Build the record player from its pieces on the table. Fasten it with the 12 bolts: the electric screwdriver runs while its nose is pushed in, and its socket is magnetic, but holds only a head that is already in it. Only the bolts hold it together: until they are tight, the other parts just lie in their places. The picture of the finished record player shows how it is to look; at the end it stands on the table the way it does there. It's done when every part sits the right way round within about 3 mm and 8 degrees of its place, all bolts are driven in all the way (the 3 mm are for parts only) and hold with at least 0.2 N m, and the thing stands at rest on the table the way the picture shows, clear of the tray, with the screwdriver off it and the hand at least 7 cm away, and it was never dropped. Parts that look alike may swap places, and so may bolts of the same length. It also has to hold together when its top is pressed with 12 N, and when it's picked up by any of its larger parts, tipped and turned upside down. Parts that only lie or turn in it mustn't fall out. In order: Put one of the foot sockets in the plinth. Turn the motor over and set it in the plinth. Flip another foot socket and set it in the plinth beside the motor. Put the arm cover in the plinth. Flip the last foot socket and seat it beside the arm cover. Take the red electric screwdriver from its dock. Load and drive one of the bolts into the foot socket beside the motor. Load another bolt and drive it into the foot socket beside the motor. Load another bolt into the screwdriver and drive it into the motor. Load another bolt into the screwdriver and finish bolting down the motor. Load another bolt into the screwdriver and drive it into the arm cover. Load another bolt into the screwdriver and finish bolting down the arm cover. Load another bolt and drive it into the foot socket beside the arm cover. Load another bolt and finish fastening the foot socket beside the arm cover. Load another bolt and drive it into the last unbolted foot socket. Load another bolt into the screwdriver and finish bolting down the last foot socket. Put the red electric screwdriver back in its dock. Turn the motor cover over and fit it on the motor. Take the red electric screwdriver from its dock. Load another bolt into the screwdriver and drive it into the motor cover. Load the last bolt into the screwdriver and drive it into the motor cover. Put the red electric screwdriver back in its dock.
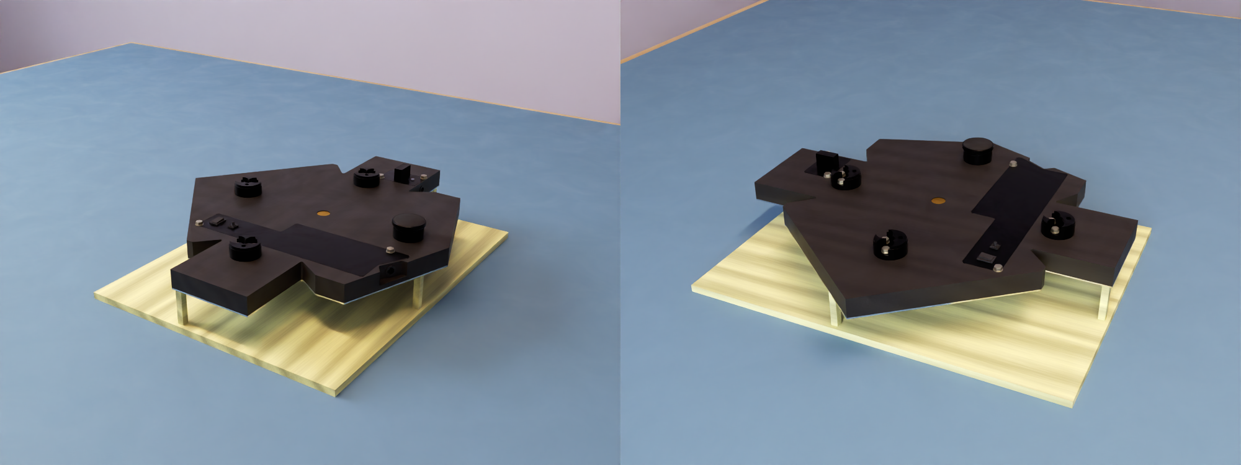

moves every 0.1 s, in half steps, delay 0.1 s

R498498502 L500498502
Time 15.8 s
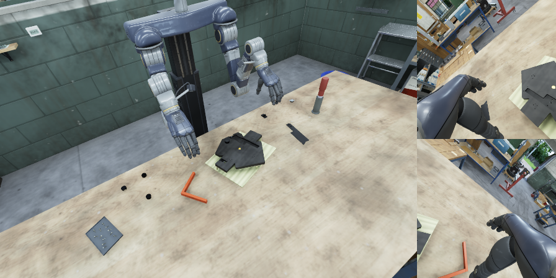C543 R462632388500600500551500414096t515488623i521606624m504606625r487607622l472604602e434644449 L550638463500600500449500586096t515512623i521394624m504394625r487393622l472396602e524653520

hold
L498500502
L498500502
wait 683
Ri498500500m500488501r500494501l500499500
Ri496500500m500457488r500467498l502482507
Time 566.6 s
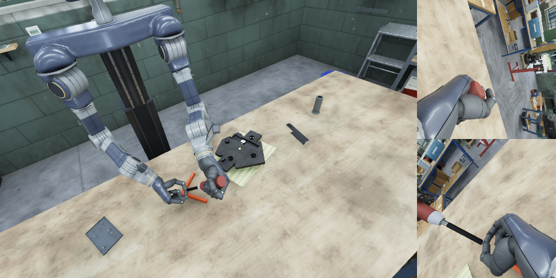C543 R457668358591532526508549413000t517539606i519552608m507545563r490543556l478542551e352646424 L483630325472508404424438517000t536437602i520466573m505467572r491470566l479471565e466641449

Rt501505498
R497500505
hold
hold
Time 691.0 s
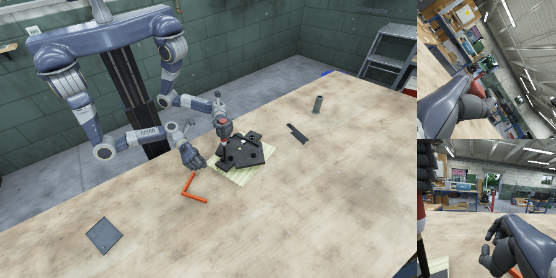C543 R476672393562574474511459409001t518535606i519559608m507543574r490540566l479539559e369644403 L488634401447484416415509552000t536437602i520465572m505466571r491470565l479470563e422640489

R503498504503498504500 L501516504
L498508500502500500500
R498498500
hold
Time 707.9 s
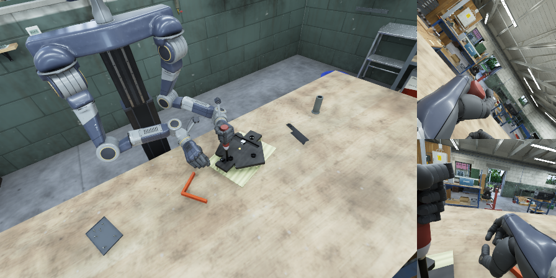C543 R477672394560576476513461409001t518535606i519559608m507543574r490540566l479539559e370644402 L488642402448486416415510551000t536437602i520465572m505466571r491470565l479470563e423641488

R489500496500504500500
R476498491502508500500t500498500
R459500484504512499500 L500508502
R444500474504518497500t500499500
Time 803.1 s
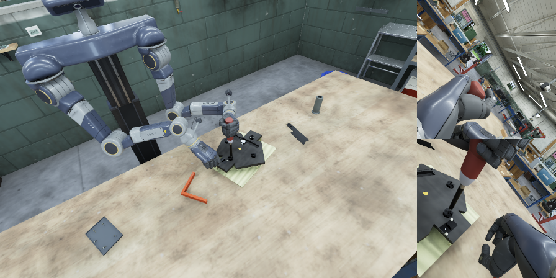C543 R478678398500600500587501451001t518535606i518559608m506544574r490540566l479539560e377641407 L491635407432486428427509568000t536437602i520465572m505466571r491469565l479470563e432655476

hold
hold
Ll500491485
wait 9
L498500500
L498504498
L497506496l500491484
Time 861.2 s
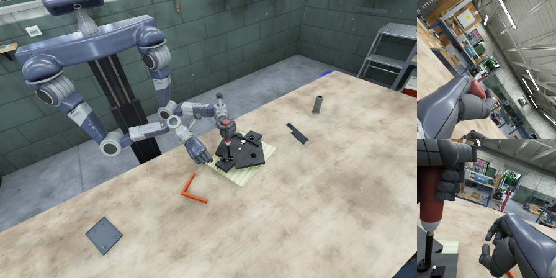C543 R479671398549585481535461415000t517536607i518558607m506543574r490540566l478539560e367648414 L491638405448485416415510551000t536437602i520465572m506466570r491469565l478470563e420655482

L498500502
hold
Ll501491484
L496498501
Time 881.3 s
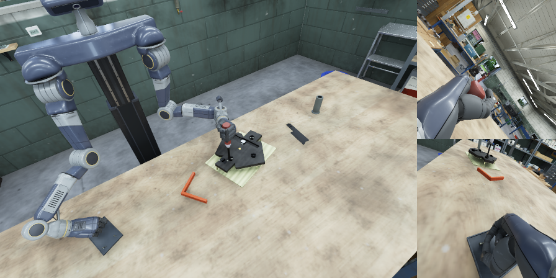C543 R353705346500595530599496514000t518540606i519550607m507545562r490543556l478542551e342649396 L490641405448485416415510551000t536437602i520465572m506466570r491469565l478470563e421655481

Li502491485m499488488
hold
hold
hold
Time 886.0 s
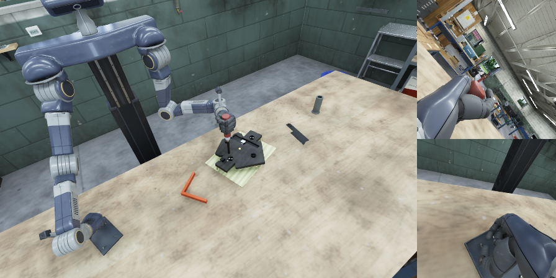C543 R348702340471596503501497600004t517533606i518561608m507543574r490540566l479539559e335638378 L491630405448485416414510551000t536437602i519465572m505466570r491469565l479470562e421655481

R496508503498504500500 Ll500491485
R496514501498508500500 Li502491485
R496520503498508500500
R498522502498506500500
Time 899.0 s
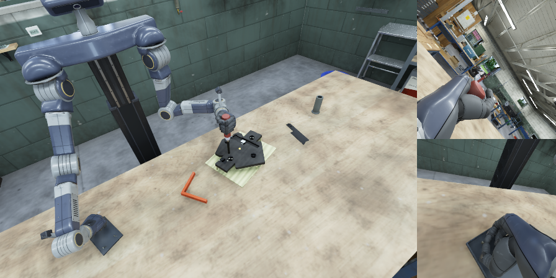C543 R347705341471596503507499600000t518538606i519551607m507545563r490543556l478542551e336639378 L491630405448485416414510551000t536437603i520465572m505466570r491469565l478470563e421655481

hold
hold
hold
hold
hold
Lm500488488r499487488
hold
Li502491485
hold
hold
hold
hold
Lr499487489
hold
hold
hold
hold
hold
hold
hold
Li501491485
hold
hold
hold
hold
hold
hold
Lr498487489
hold
hold
hold
hold
hold
hold
hold
hold
Li502491485r499487488
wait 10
Ri501496498
Li501491485
Lr498487489
hold
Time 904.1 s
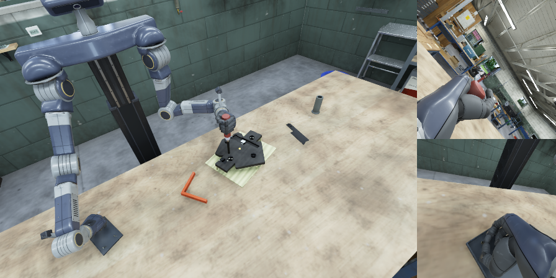C543 R347705341471596503507499600000t518538606i520551608m507545563r490543556l478542551e336639378 L491630405448485416414510551000t536437603i519465572m505466570r491469565l478470563e421655481

hold
hold
Lm501487489
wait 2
R498498502500502500500 L496496499500502500500
R498496500500504500500 L488496490497504507500m500487489
R500494500500508502500 L478494477492510513500
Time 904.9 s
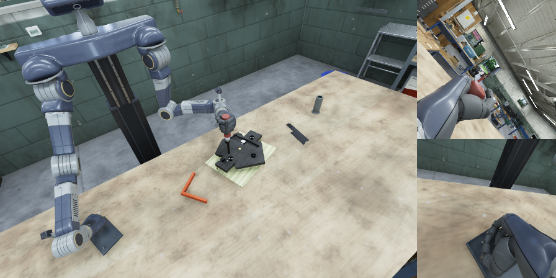C543 R347705341471596504508498600000t518538606i520551608m507545563r490543556l478542551e336639378 L490629404448484416415509552000t536437603i519465572m506466571r491469565l478470563e421655481

R500492500503516504500 L466490461485516522500
R502490500503522506500 L456482446478522530500
R500488500503526508500 L444476434475526536500m499488488
R500488500503530510500 L437474428472528541500
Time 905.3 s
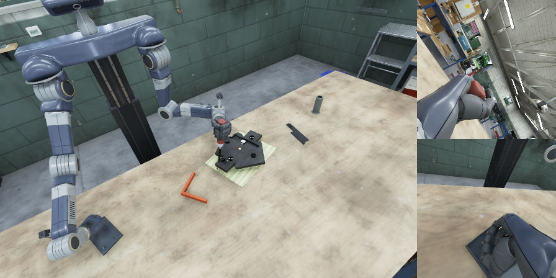C543 R348704341468594510521497598000t518538606i520551608m507545563r490543556l478542551e337637376 L482626394442462428422501562000t536437603i519465572m506466571r491469565l478470563e422655482

R498488498503534510500 L433472429470530543500
R498488498503536510500 L434474433474528542500i502491485r499487489
R498488498504540512500 L437478441477524538500
R498490500504540512500 L446484451480520529500
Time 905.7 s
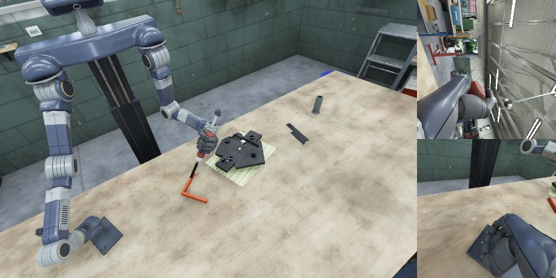C543 R347701340465591521547497588000t518538606i520551608m507545563r490543556l478542551e338633372 L468620379446431452438494578000t536437603i520465572m505466570r491469565l478470563e426655481

R498490500504540512500 L463488465487514520500
R498492500504542512500 L479492479492508513500
R498492500504542512500 L491496493
R498492500504540512500
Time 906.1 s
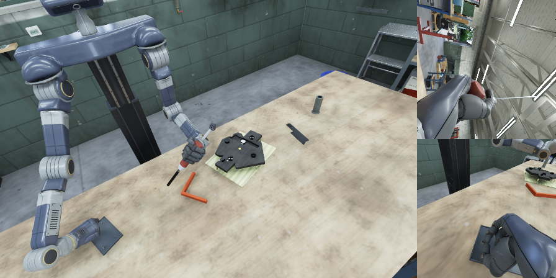C543 R347700340466587536572500569000t518538606i520551608m507545563r490543556l478542551e336632371 L461618372453419464447494584000t536437603i520465572m505466570r491469565l478470563e428655478

R498490500504540512500
R502490502502540512500 Ll501491484
R512492502499534510500 L500496502m500487489
R526492500496528511500
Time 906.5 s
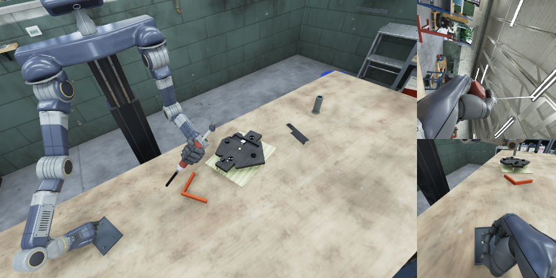C543 R347698340471583547589506545000t518538606i520551608m507545563r490543556l478542551e333634373 L461618372453420464447494584000t536437603i520465572m505466570r491469565l479470562e428655478

R542490496490520512500
R558488494483514511500 Lr499487488
R566486494479510509500t501505498
R570484498477510509500 Li501491485
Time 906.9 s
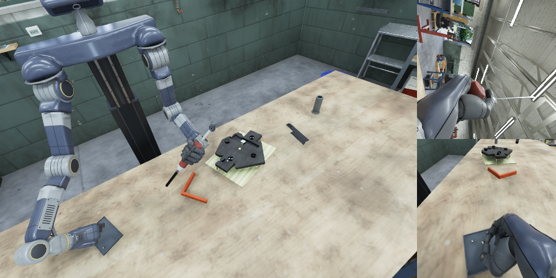C543 R358696338471585544594517530000t518538606i520551608m507545563r490543556l478542551e337639379 L461617372453420464447494584000t536437603i520465572m506466570r491469565l479470562e428655478

R570478498477512507500
R569472500477516505500
R563468501474522504500
R557464504474526502500 Ll500491485
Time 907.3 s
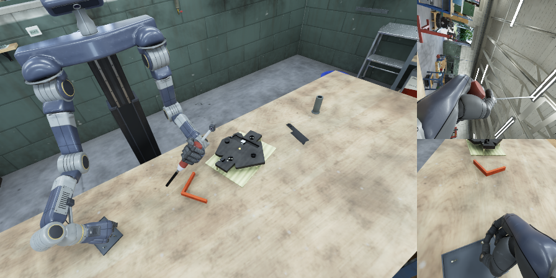C543 R373691337470590531595527516000t518538606i520551608m507545563r490543556l478542551e341644387 L461617372453420464447494584000t536437603i519465571m506466570r491469565l479470562e428655478

R554460508480530501500
R555464514488532500500 Lr498487489
R560472523502532500500
R568482534516532500500
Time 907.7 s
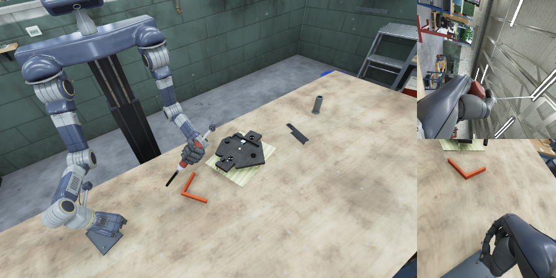C543 R386683339475593526596528490000t518538606i520551608m507545563r490543556l478542551e344647392 L461617372453420464447494584000t536437603i519465572m506466570r491469565l478470563e428655478

R575492540528532500500
R577498541536532499500
R575500544540532498500
R569502542544534498500
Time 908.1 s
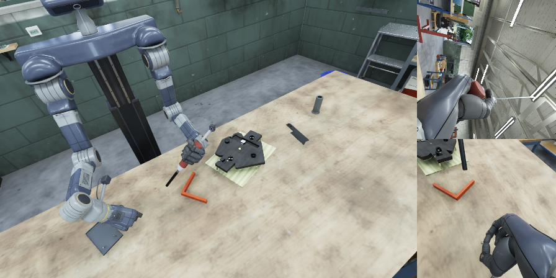C543 R403682348485584551591532474000t518538606i520551608m507545563r490543556l478542551e350646392 L461617372453420464447494584000t536437603i519465572m506466571r491469565l478470563e428655478

R556504536546534497500
R545504528546536497500
R531506520546538497500
R522506513546536497500
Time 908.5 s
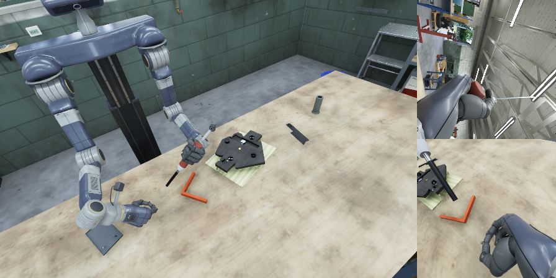C543 R416682356503561579583542464000t518538606i520551608m507545563r490543556l478542551e354645391 L461617372453420464447494584000t536437603i519465572m506466571r491469565l478470563e428655478

R516504512542532498500
R512502510532526499500 Lr499487489
R507502509522518499500
R503502506514510498500
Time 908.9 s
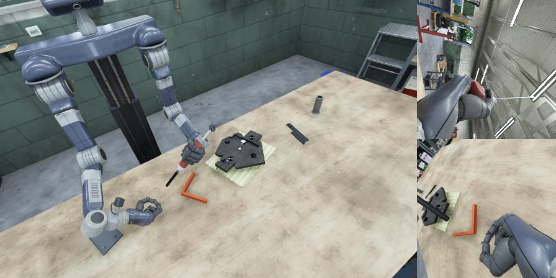C543 R420682358523536590575553460000t518538606i520551608m507545563r490543556l478542551e355645392 L461617372453420464447494584000t536437603i519465572m506466571r491469565l478470563e428655478

R501500504506504499500
R498498502500502500500
hold
hold
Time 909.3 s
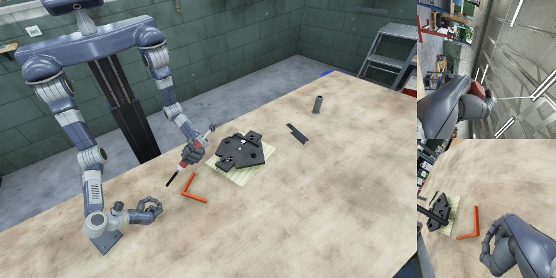C543 R421682359526532591574554460000t518538606i520551608m507545563r490543556l478542551e355645393 L461617372453420464447494584000t536437603i519465572m506466571r491469565l478470563e428655478

hold
Lm500488488
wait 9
Li502491486m499487489
hold
hold
hold
hold
hold
hold
hold
hold
Li501491485m500488488
hold
R500498502502498500500
R507492503504496501500
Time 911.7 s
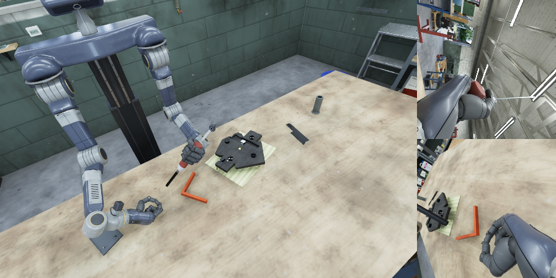C543 R421682359525532591574554461000t518538606i520551608m507545563r490543556l478542551e355645392 L461617372453420464447494584000t536437603i520465572m505466570r491469565l478470563e428655478

R515482506509492505500
R526470512517486508500
R535460519522480509500
R539458520524478511500
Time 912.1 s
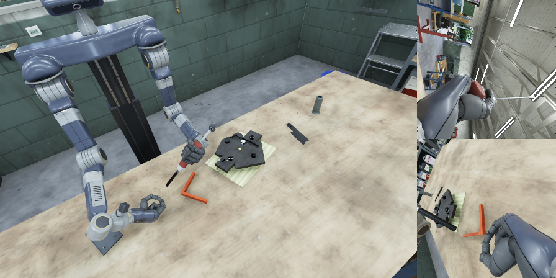C543 R426676361515522597575562475000t518538606i520551608m507545563r490543556l478542551e361639386 L461617372453420464447494584000t536437603i520465572m505466570r491469565l478470563e428655478

R539462518522480511500 Ll500491485
R530468514515486508500
R520476511511492504500
R511486508 Lr498487489
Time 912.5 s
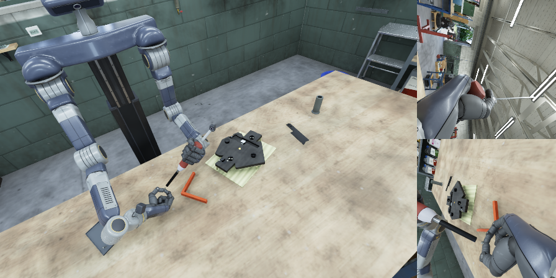C543 R433669364502509600572569492000t518538606i520551608m507545563r490543556l478542551e369628377 L461618372453420464447494584000t536437603i520465572m505466570r491469565l478470563e428655478

R503492506500498500500
R498494502
R498496502
hold
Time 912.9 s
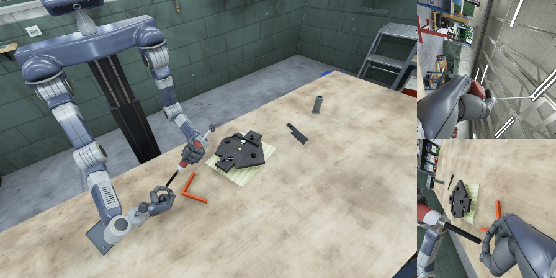C543 R433668365501509600572569493000t518538606i520551608m507545563r490543556l478542551e370627377 L461617372453420464447494584000t536437603i519465572m505466570r491469565l478470563e428655478

hold
R498498502
Li502491485
Rt502504498
Lm500487489
hold
Rt501505497
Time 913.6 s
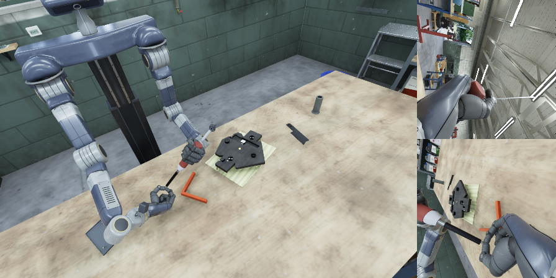C543 R433668364501509600572569493000t519538606i520551608m507545563r490543556l478542551e370627377 L461617372453420464447494584000t536437603i520465572m505466570r491469565l478470563e428655478

hold
Lr499487488
hold
hold
hold
Li501491485
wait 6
R499498504
R499496506
hold
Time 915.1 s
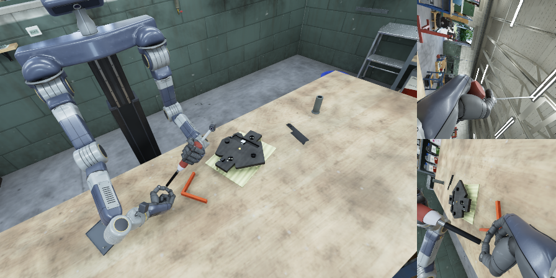C543 R433668365501509600572569493000t519538606i520551608m507545563r490543556l478542551e370628377 L461617372453420464447494584000t536437603i520465572m506466571r491469565l478470562e428655478

hold
Lm500488488
Rt500505497 Lr498487489
hold
hold
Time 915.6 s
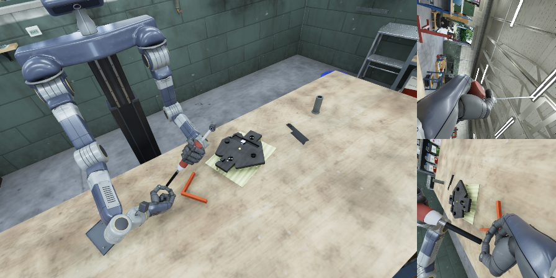C543 R433668365501509600572569493000t519538606i520551608m507545563r490543556l478542551e370628378 L461617372453420464447494584000t536437603i519465572m506466570r491469565l478470562e428655478

Lr499487489l500491484
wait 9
Li502491484
R501496504
R503494506
hold
hold
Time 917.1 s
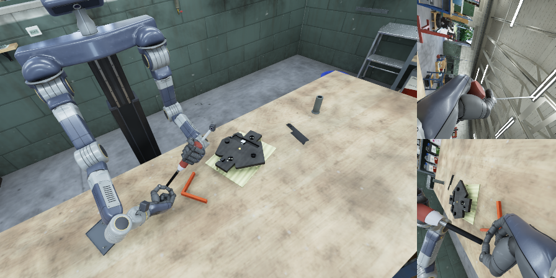C543 R434667365502509600572569493000t518538606i520551608m507545563r490543556l478542551e370628378 L461617372452420464447494584000t536437603i520465571m506466570r491469565l478470562e428655478

hold
Lm499487489
L496496503498500500500
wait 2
L498498500
Li501491485
Lm500487489l501491485
hold
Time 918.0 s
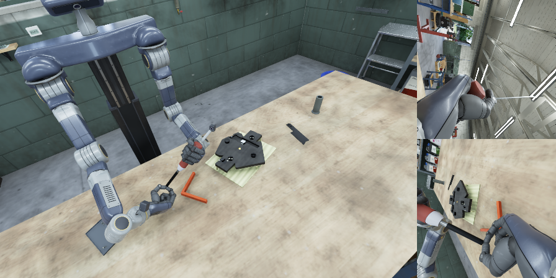C543 R434667365502509600572569493000t518538606i520551608m507545563r490543556l478542551e370628378 L461618372452420464447494585000t536437603i520465572m505466571r491469565l479470562e428655478

hold
R496498503
R494502501
R494504499
R492504499
R492502499
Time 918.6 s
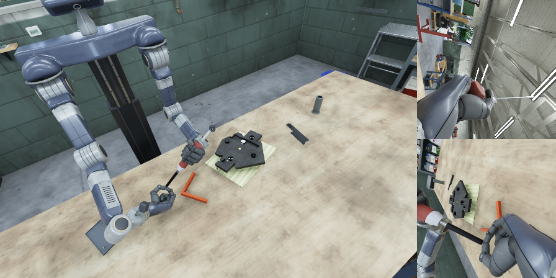C543 R433668365501509600573568493000t519538606i520551608m507545563r490543556l478542551e370627377 L461618372453419464447494584000t536437603i519465572m505466571r491469565l479470562e428655478

Ll500491485
Lr498487489
hold
L498496502
hold
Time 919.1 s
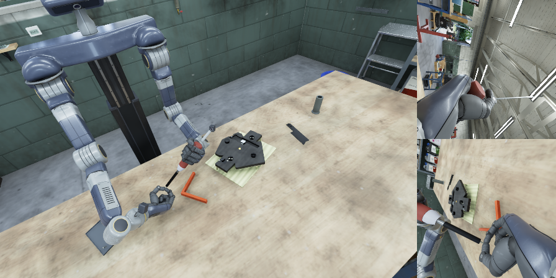C543 R433668364501509600572569493000t519538606i520550608m507545563r490543556l478542551e370627377 L461617372453419465447494584000t536437603i519465572m505466571r491469565l478470563e428655478

hold
hold
Ri500497499
Lm500488488r499487489
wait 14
Lm500487489
hold
hold
hold
hold
hold
hold
hold
hold
hold
R498500502t500503498i500498499 Li502491485
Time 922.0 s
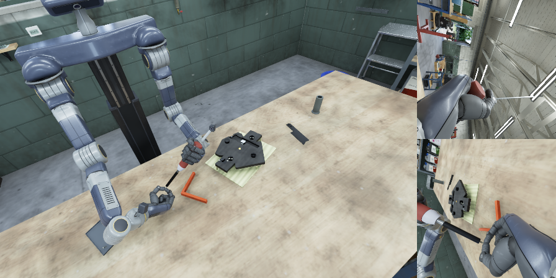C543 R433668364502509600572569493000t518538606i519550608m507545563r490543556l478542551e370627377 L461617372452419465447494584000t536437603i519465572m506466570r491469565l478470563e428655478

Rt500501500i500499500
R496500503t500499500i500501500 L499496504500502502500
R495500505t500497500i500502500 L501494504
R494500503t500496500i499504500 L503494504
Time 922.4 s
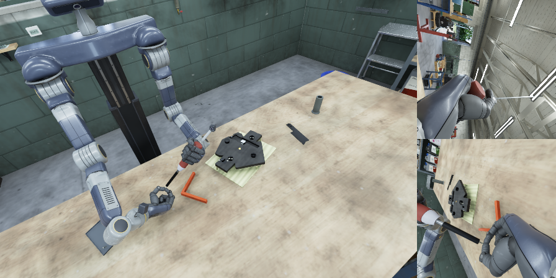C543 R433669364502509600572569493000t518537606i519551608m507545563r490543556l478542551e370627377 L461617373453419465447494585000t536437603i520465572m506466570r491469565l478470563e428655478

R493502497t500496500i499508500m500499503r500498502l500499502 L505492503
R494502489t500499500m500499506r500497503l500499503 L509490507502500498500
R495500481496500501500t499501500m500498507r500498506l500498506 L518490513503498495500
R501498480490500499500m499499507 L533494521505496491500
